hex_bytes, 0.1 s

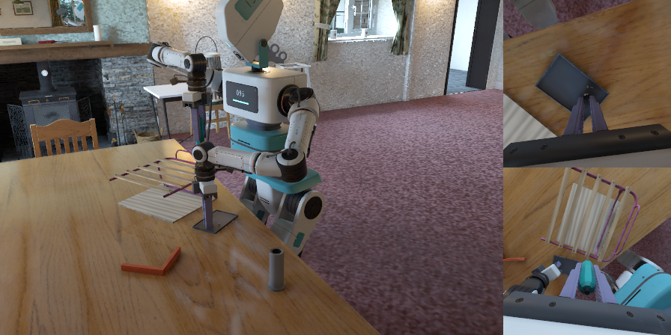R -194 440 1527, 0 100 1, 39 -1 92, 28. L -161 701 1348, 0 100 0, 31 0 -95, 14. Base. Camera 1477, -1 35 94, 100 2 0

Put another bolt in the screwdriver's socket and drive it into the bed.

80D8047FF800800800FFF7FF7F9802800801861EC6800800800
